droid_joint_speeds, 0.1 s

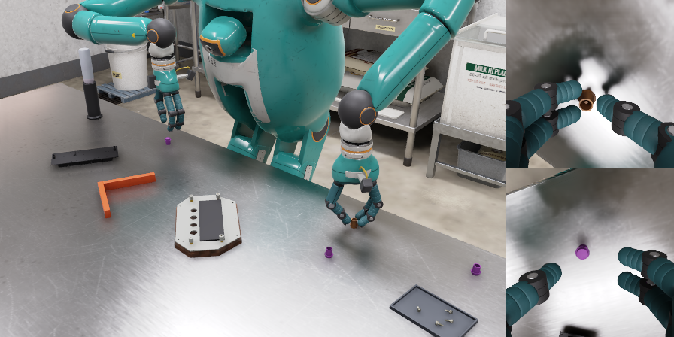R joints 73 47 -73 137 68 -94 29, 272 -97 70, 0 -1 -100, 26 97 -1, 47, tips 0 -33 145, 12 31 147, -12 31 147. L joints 42 106 -67 117 -94 49 -18, 288 491 23, -3 3 -100, 70 -71 -4, 11, tips 0 14 143, 12 -14 145, -12 -14 145. Torso joints 457. Base. Camera 1081 932 608, -66 -59 -47, -66 75 -1

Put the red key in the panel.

[0.00, 0.00, 0.00, 0.00, 0.00, 0.00, 0.00, 0.62, 0.000, 0.000, 0.000, 0.000, 0.000, 0.000, 0.000, 0.000, 0.000, 0.00, 0.00, 0.00, 0.00, 0.00, 0.00, 0.00, 0.79, 0.000, 0.000, 0.000, 0.000, 0.000, 0.000, 0.000, 0.000, 0.000, 0.000, 0.000, 0.000, 0.00]
